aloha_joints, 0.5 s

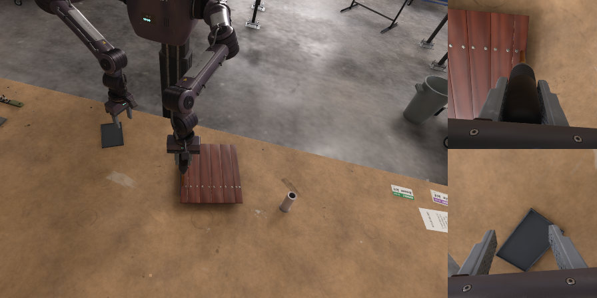R joints 102 12 -121 91 -61 11 -81, 477 -36 157, 0 0 -100, 94 -34 0, 60. L joints 96 23 -115 45 -77 19 129, 644 279 210, 1 0 -100, 27 -96 0, 33. Torso joints 782. Base. Camera 1228 452 1038, -64 -4 -77, -21 97 12
[1.675, 0.406, -1.999, 0.785, -1.346, 0.339, 2.243, 0.30, 1.782, 0.208, -2.119, 1.595, -1.062, 0.186, -1.416, 0.55, 0.782, 0.000, 0.000, 0.000]

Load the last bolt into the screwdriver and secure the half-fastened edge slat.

[1.670, 0.390, -2.005, 0.758, -1.350, 0.351, 2.232, 0.00, 1.782, 0.209, -2.119, 1.595, -1.062, 0.185, -1.416, 0.55, 0.782, 0.000, 0.000, 0.000]
